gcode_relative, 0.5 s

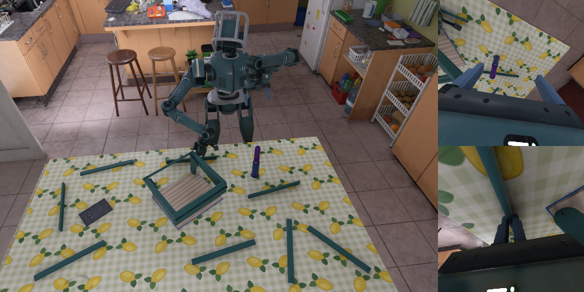R 496 -277 24, 1 -42 -91, 100 1 0, 10. L 474 81 402, 11 11 -99, -18 98 9, 110. Base. Camera 1704 -237 1283, -72 6 -70, 11 99 -2

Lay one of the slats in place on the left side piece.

T1 G91 G1 X-0.4 Y4.2 Z25.0 A0.7 B-1.4 C-1.5 S0.4
T2 G91 G1 X2.7 Y-12.3 Z-0.3 A-8.9 B3.3 C7.1 S68.3
